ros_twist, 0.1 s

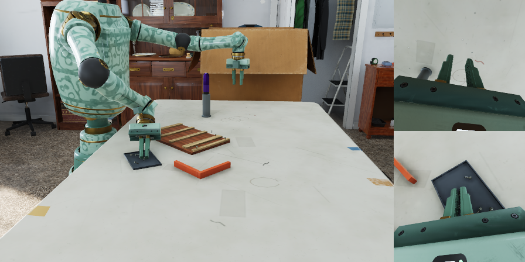R 349 -425 18, 15 -78 -61, -98 -18 0, 6. L 650 298 152, 0 0 -100, 97 -26 0, 26. Base. Camera 682 -1514 458, -13 94 -30, 99 13 -1

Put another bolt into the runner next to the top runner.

right_twist: {linear: {x: 0.002, y: 0.006, z: 0.037}, angular: {x: 0.04, y: 0.04, z: 0.00}}
right_gripper: {position: 0.000}
left_twist: {linear: {x: 0.000, y: 0.000, z: 0.000}, angular: {x: 0.00, y: 0.00, z: 0.00}}
left_gripper: {position: 0.026}
cmd_vel: {linear: {x: 0.000, y: 0.000}, angular: {z: 0.00}}
